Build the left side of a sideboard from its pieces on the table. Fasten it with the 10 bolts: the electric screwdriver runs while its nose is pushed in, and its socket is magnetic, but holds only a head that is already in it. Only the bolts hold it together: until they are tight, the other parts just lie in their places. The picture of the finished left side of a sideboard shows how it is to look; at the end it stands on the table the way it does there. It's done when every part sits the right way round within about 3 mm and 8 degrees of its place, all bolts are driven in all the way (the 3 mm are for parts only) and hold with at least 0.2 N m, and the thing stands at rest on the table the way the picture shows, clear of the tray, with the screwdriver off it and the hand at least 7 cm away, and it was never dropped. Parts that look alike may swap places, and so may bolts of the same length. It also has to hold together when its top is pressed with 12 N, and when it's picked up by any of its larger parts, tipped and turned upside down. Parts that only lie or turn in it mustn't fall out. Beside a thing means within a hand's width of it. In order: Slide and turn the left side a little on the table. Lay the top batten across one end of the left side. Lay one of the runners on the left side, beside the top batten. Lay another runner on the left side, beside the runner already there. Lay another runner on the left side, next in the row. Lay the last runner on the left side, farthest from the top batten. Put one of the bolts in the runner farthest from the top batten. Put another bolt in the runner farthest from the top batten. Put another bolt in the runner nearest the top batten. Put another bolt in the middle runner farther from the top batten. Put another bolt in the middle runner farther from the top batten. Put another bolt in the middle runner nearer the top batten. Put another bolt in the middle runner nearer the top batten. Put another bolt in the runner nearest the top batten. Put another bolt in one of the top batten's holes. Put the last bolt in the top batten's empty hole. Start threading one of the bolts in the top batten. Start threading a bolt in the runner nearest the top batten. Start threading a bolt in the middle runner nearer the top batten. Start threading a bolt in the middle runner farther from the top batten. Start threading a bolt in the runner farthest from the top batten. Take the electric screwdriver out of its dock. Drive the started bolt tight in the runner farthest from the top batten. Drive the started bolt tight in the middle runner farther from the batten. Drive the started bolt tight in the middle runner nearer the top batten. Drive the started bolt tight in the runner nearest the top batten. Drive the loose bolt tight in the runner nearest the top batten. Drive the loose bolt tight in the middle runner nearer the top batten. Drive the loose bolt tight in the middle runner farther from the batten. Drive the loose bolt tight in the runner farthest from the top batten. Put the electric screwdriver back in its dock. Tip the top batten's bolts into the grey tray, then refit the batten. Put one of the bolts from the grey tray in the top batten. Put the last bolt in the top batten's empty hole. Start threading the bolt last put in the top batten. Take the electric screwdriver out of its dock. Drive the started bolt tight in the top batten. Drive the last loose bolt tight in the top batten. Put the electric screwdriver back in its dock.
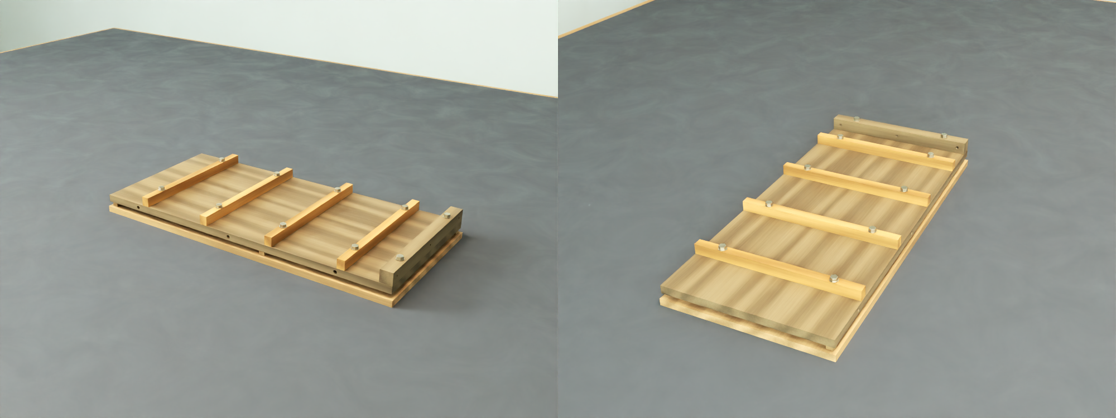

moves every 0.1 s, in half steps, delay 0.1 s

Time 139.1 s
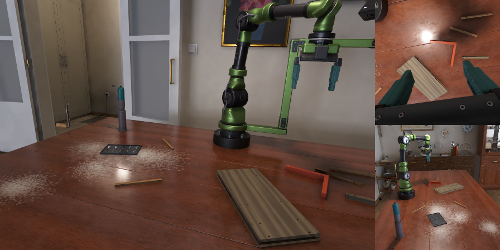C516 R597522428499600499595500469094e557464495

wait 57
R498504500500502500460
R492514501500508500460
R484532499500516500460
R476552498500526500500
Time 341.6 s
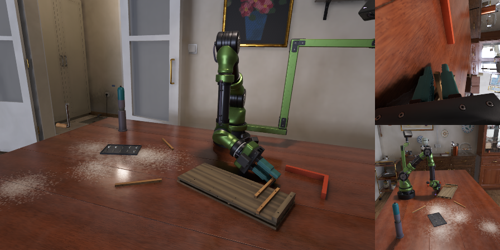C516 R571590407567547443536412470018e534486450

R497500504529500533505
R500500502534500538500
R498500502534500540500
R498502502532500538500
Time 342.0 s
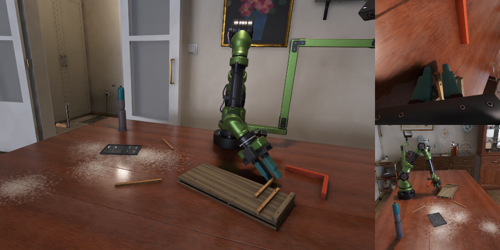C516 R570591408550575458558434452023e547475461

R498502502531502535500e555484525
R498500502529502533500e572492516
R498498502529502533500
R498498500529500533500
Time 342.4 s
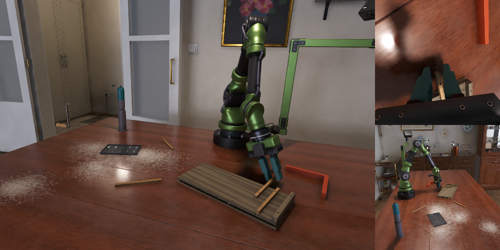C516 R570591408531592474570460441023e557473465

R494496497531500535500
R487494492529502533500
R477492480522502528500
R470496471515500519500
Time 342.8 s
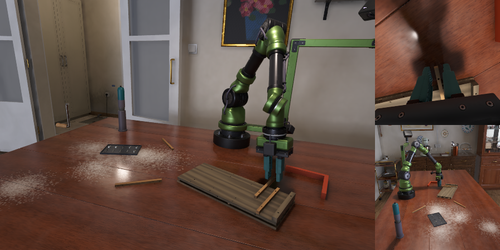C516 R567589406506600494576491436023e573476464

R465500464
R467504466
R476508474500500500500
R488508484
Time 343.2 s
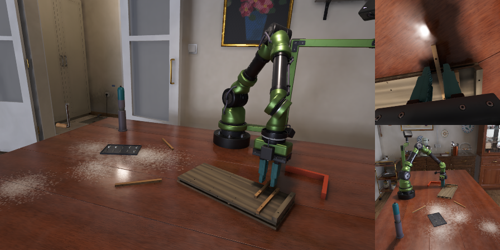C516 R560590398500600499576499435023e575482457

R495506493500500500500
hold
R500502500
hold
hold
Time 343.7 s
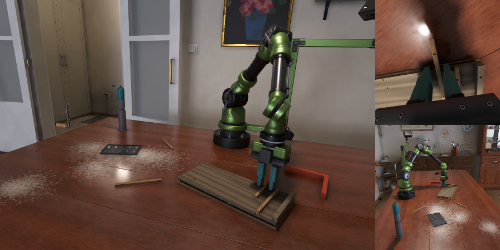C516 R559591398500600499576499435023e574483455

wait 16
R500500500500500500496
hold
hold
hold
hold
R500500500500500500496
hold
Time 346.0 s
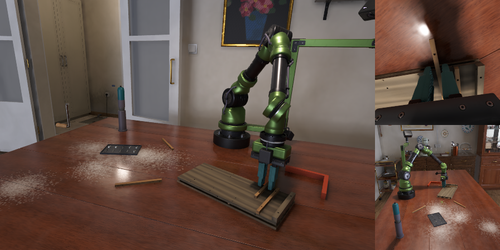C516 R559591398500600499576499435015e574483455

R500500500500500500496
hold
R500500500500500500497
hold
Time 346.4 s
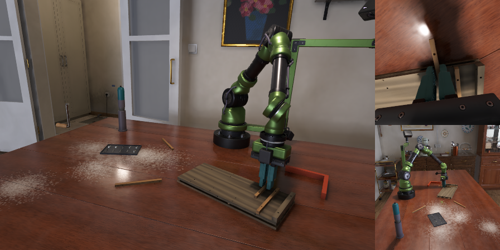C516 R559591398500600499576499435007e574483455

R500500500500500500497
hold
hold
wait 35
R500496500
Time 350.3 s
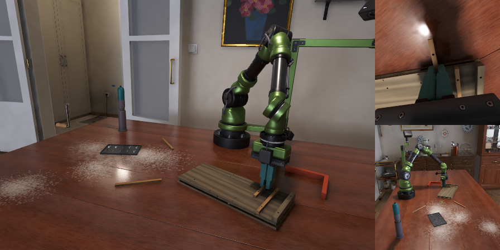C516 R559591398500600499576499435006e574483455

R500490500
R492482497
R483476493
R465476490
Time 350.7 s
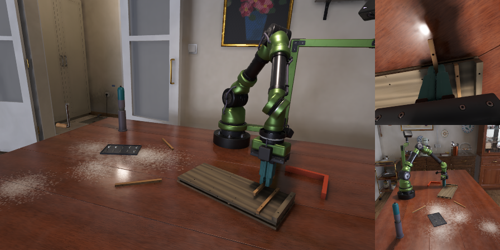C516 R558587397500600499576499435006e573481457

R446480485
R439494486
R445508487
R463516490
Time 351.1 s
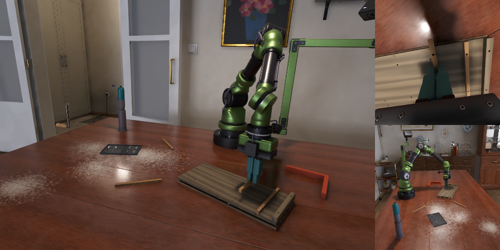C516 R546585394500600499576499435006e568482453

R483518495
R496518499
R498512500
hold
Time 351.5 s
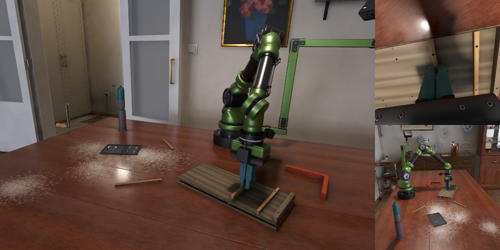C516 R543589393500600499576499435006e567484451

R500502500
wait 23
R500500498
R499500496
R498502498
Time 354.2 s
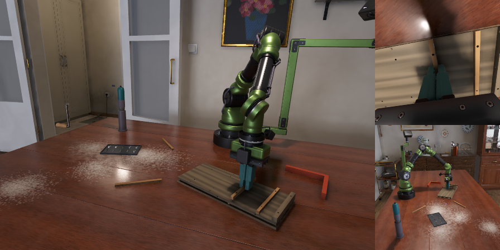C516 R543589393500600499576499435006e567484451

R500504500
R500504500
R500504500
R500504500
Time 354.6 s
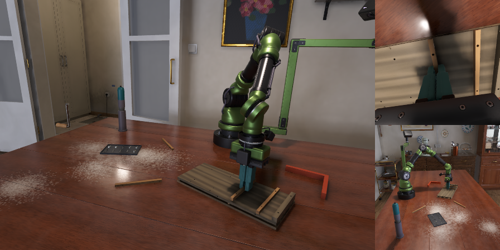C516 R543590393500600499576499435006e567485450

R500504500
hold
R500502500
R500504500
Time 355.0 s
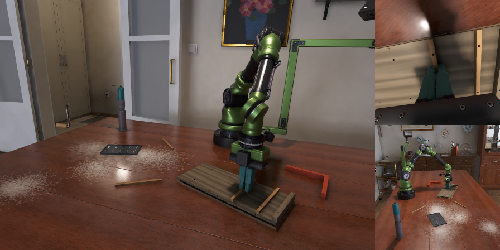C516 R543591393500600499576499435006e567485450

R500504500
R500500500
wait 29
R500500500500500500512
hold
hold
hold
hold
hold
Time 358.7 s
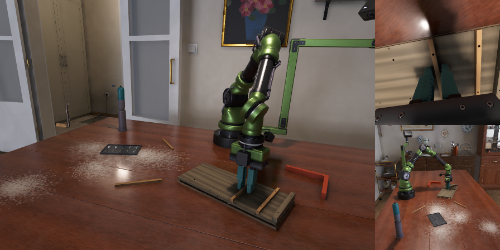C516 R543591393500600499576499435018e567485450

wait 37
R500496500
R500490500
R494482501498502500500
R485476506498504498505
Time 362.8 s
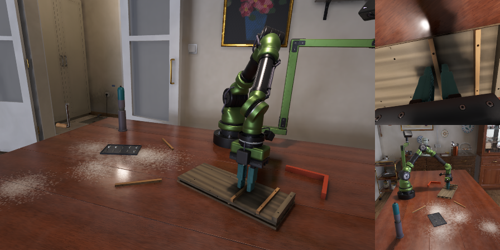C516 R543588393500600499576499435018e566484451

R468474513495506495500
R448472520491510494500
R429476527489516492500
R414482531485520490500
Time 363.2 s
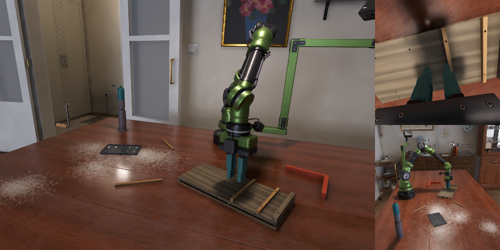C516 R534583396504600494572493431023e562480455

R408486530484520487500
R410488530486520488500
R412490532486520488500
R410490532486520486500
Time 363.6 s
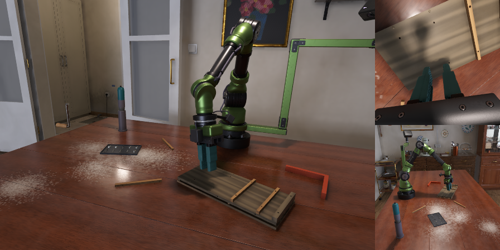C516 R512580404512597479557476421023e546476460

R408498532486520486500
R406506531486520486500e440516494
R405512533488518484500
R405514537488518484500
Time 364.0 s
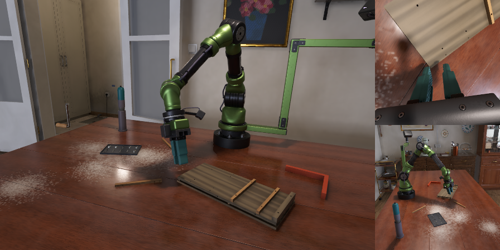C516 R493580410519593469543464417023e536477461

R411516534488518484500
R421516528488518484500
R434516522490514488500
R451518516493510491500
